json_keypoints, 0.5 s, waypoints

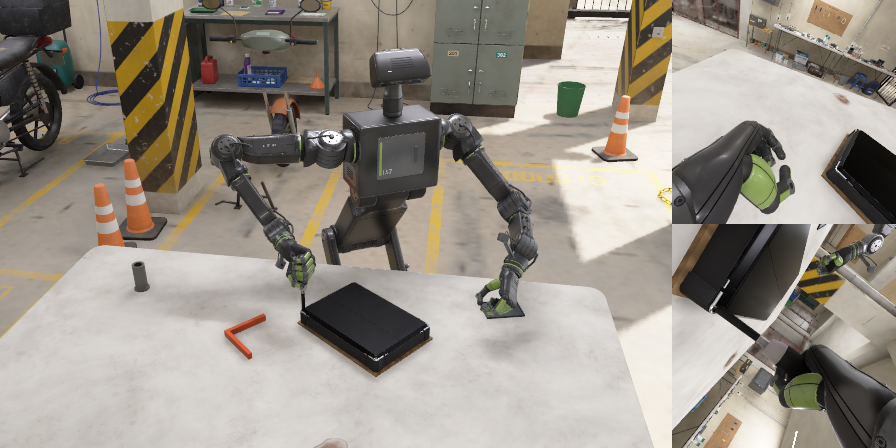R 423 -449 179, 86 -50 -12, 50 86 -9, 0, tips 35 63 103, 20 37 69, 6 34 69, -9 31 64, -22 32 60. L 586 27 90, -17 -78 -61, -99 11 13, 2, tips 17 -35 106, 18 -59 108, 7 -44 74, -9 -40 66, -21 -39 59. Base. Camera 1859 -812 1147, -84 28 -47, 32 95 -1
{"right": {"points": [320.7, -388.9, 192.8, 418.4, -458.0, 179.6, 428.3, -440.7, 177.9], "thumb": [35.0, 63.0, 103.1], "index": [19.9, 36.7, 68.9], "middle": [5.5, 34.4, 69.3], "ring": [-9.1, 31.5, 64.1], "little": [-22.3, 31.9, 59.9]}, "left": {"points": [605.9, 120.1, 162.9, 575.1, 28.0, 91.5, 596.4, 25.6, 88.6], "thumb": [17.3, -35.0, 106.3], "index": [18.3, -59.5, 108.1], "middle": [6.6, -43.8, 73.9], "ring": [-9.5, -40.1, 66.5], "little": [-21.4, -39.3, 59.3]}, "base": [0.0, 0.0, 0.000]}

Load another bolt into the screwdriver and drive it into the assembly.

{"right": {"points": [322.6, -389.4, 184.7, 420.2, -458.7, 171.6, 430.2, -441.4, 170.0], "thumb": [34.7, 65.0, 101.9], "index": [19.2, 44.7, 58.0], "middle": [4.9, 46.4, 59.6], "ring": [-11.1, 41.5, 48.1], "little": [-21.1, 41.5, 51.7]}, "left": {"points": [606.5, 119.9, 162.9, 574.7, 28.1, 91.6, 596.8, 25.6, 88.5], "thumb": [16.8, -35.3, 106.4], "index": [18.3, -59.8, 108.0], "middle": [6.5, -44.0, 72.9], "ring": [-9.5, -40.2, 66.6], "little": [-21.2, -38.8, 58.6]}, "base": [0.5, -0.3, 0.000]}
